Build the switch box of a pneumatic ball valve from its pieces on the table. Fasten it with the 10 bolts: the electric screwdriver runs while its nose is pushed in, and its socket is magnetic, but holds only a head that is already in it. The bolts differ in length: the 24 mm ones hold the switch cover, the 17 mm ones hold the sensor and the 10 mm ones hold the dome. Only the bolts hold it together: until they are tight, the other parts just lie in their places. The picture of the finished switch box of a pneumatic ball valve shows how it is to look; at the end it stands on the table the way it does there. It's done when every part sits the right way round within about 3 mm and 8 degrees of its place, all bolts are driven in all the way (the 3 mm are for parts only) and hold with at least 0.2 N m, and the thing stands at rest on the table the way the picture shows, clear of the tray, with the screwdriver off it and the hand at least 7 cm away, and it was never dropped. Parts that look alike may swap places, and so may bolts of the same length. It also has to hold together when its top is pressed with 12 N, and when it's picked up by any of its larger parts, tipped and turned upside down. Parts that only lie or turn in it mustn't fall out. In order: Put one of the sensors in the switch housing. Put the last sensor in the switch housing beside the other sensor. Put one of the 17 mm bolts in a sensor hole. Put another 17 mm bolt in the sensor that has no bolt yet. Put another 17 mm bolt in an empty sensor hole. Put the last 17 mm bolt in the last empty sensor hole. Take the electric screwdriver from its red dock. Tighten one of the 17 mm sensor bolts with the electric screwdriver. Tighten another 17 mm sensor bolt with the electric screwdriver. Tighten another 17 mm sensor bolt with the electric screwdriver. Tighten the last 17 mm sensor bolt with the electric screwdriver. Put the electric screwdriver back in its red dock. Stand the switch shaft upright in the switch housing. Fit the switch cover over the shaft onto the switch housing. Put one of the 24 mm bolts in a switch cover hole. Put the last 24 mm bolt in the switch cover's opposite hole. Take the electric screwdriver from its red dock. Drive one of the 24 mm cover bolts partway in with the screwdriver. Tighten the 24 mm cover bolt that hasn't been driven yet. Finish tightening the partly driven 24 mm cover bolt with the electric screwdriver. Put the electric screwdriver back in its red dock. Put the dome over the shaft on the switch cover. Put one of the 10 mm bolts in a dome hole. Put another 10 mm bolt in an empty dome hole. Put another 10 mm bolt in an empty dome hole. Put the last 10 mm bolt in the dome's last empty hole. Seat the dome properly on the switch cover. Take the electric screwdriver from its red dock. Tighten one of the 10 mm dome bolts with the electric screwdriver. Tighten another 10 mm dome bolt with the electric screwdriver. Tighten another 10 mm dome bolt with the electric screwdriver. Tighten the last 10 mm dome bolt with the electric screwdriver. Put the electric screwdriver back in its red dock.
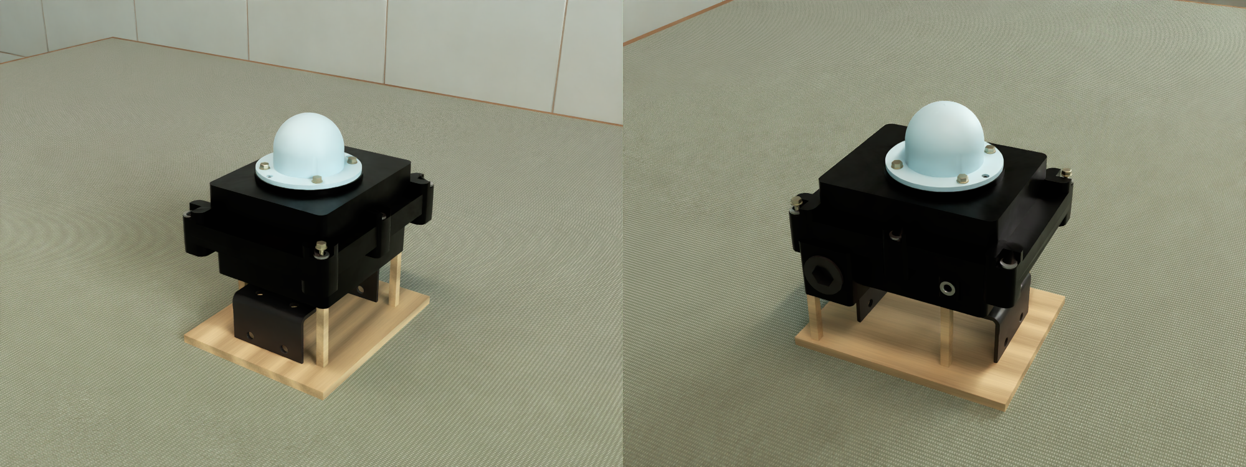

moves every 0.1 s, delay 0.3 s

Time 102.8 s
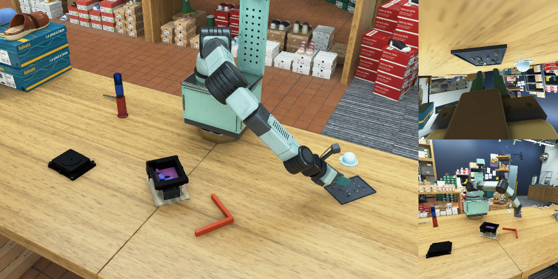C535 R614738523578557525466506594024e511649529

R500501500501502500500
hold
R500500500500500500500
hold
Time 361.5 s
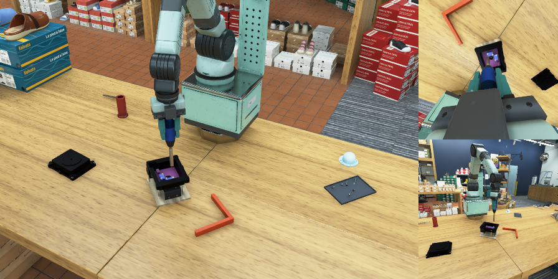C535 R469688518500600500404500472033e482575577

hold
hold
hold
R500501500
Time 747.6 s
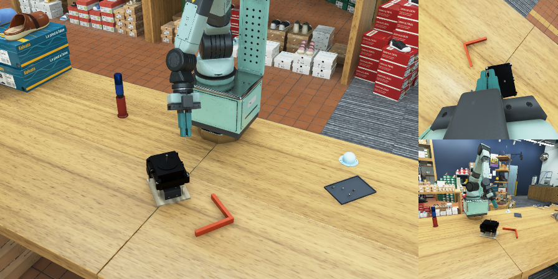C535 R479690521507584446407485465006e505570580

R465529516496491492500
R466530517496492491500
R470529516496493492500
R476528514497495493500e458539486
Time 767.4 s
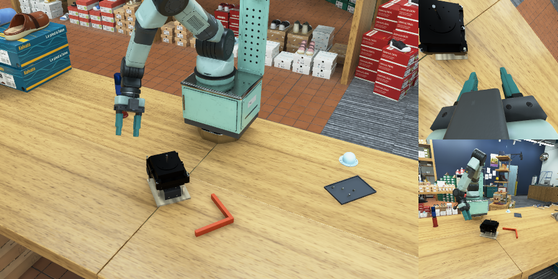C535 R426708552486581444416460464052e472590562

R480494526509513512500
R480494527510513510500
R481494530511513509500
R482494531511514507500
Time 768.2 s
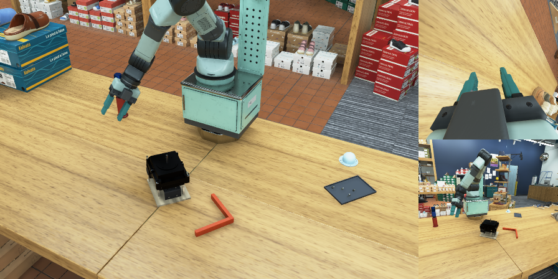C535 R409702575445581480421442480052e483590557

R488494536510516498500
R489495536509516495500
R492495538507516493500
R494494539505516492500
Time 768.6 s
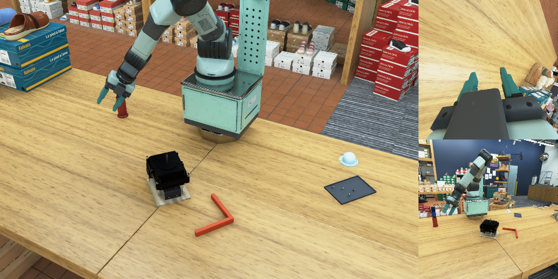C535 R403699590443582506418444490052e482589559

R496494540504515491500
R497493540501515490500e472479565
R499494538499514489500
R502496538496514488500
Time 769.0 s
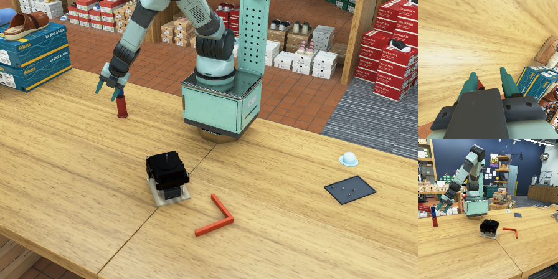C535 R400697606456586526412453505052e469578581

R503498538493513488500
R504499540490512488500
R505500538488510490500
R505501538487509491500
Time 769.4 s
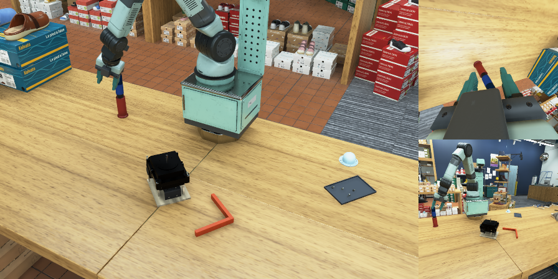C535 R400694623477592530408469525052e461574605

R506503535485508493500
R506505529486506495500
R506507523489504496500
R504508516492502497500
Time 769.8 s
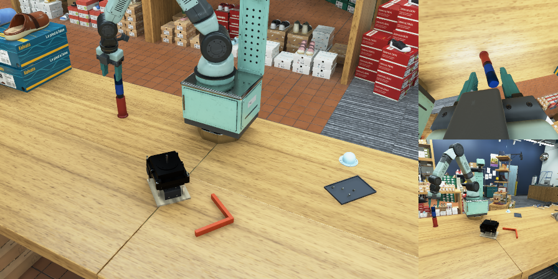C535 R402695639494599515410488542052e457574625

R502507509496501499500
R500505503
R500502500
hold
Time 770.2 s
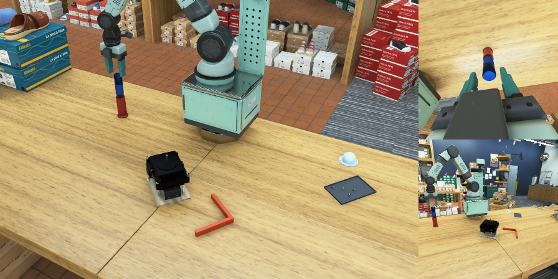C535 R404698647500600500412500548052e456577636

hold
hold
hold
hold
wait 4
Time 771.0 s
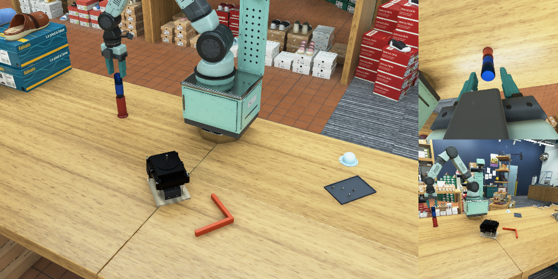C535 R404698648500600500412500548052e455577636

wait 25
R500503501
R500506501
R500514500
R501522499
R500528499499501500500
R499530500499501500494
R499528500500500500500
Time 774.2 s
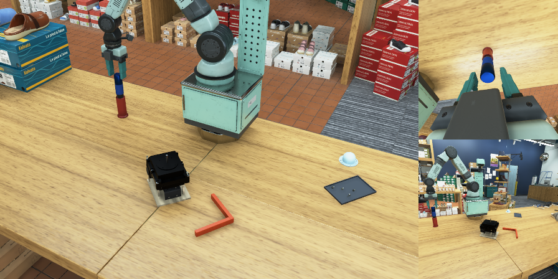C535 R404701648500600500412500548052e453579636

R500521500
R500514500500500500504
R500508500
R500504500
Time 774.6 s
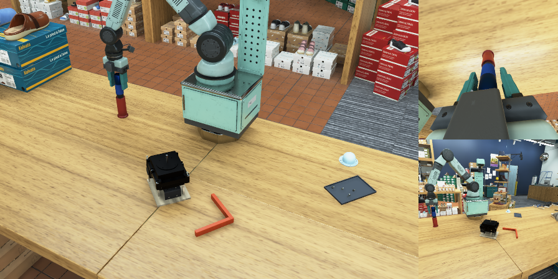C535 R404715648500600500412500548052e444587639

hold
hold
R500499500500500500460
R500499500500500500460
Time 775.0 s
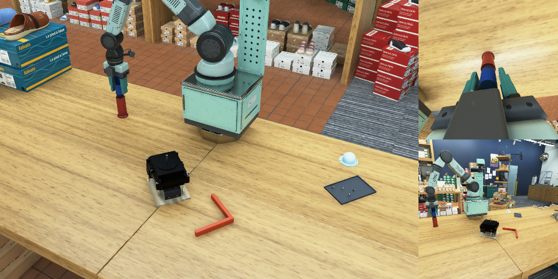C535 R404718648500600500412500548046e443588639

R500500500500500500460
hold
hold
R499500500500500500464
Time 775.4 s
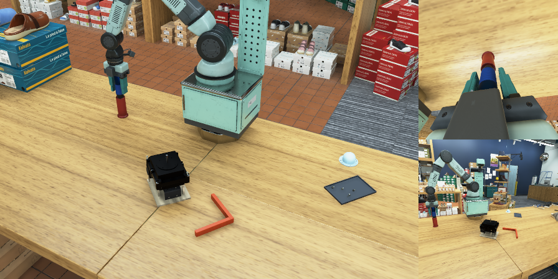C535 R404718648500600500412500548046e443588639

hold
hold
hold
hold
hold
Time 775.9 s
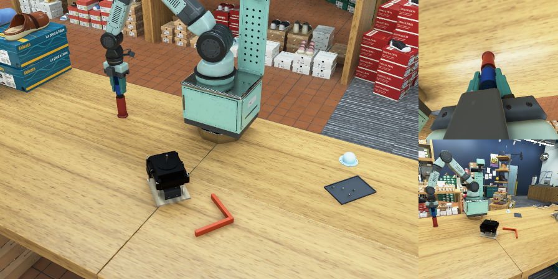C535 R404718648500600500412501548033e443588639

R499500500500500501500
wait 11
R499499500
R499495500
R499488500
R500478500
R501468499
R501459499
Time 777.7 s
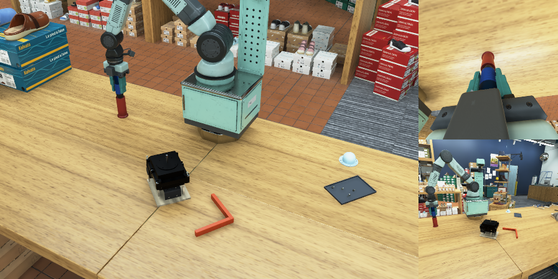C535 R404716648500600500412500548033e444587639

R501457500
R501460500
R501464500
R501475500
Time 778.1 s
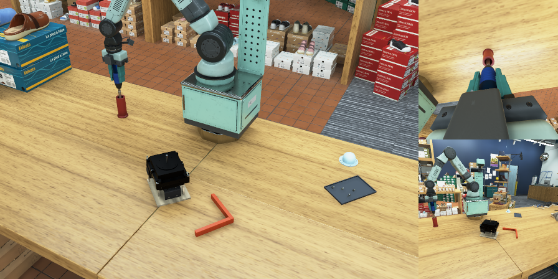C535 R404703647499600500412500548033e451580637

R500484500
R500492500
R500497500
hold
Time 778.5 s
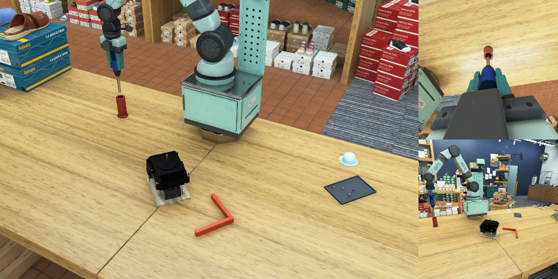C535 R405689647500600499412500548033e461573635

hold
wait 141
R499499498
R498498492500499500500
R497498484500498500500
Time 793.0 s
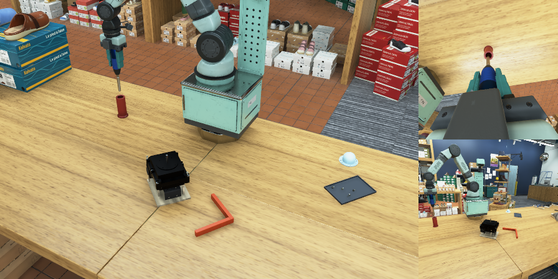C535 R405689647500600499412500548033e462573634

R495498474501496500500
R493497464500495500500
R493495456500494500500
R493494449500493500500
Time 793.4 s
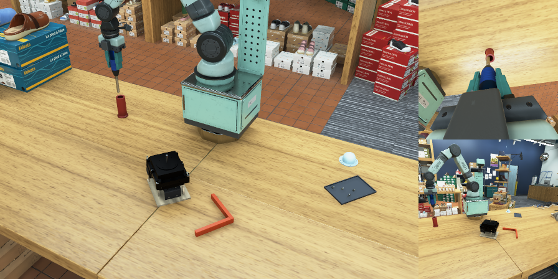C535 R404688642500600500411500546033e462573633

R495495447500493500500
R498496449500493500500
R501496448499493500500
R504496448499493500500
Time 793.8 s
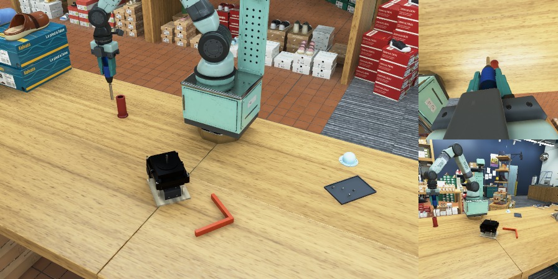C535 R401687623500600500407500538033e461572626

R508496448500493500500
R510496451500493500500
R513495451500493500500
R515495453500493500500
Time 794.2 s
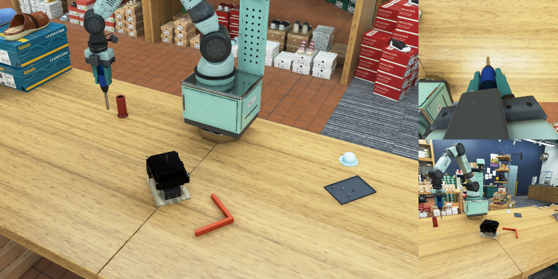C535 R402685598500600500404500527033e461572616

R518495454500493500500
R520495454499494500500
R523495454499494500500
R526495455500493500500
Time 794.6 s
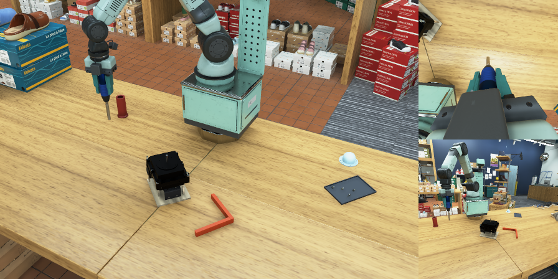C535 R409683577500600500401500517033e463572608

R528496458500493500500
R530497459500493500500
R531497461500493500500
R533497461500493499500
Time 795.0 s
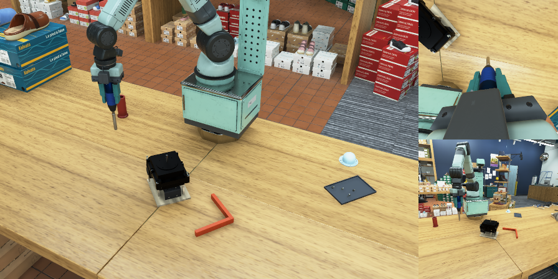C535 R420682558500600500400500507033e467572601

R535497463499493499500
R537496465499493500500
R539494467500493500500
R540494469500494500500
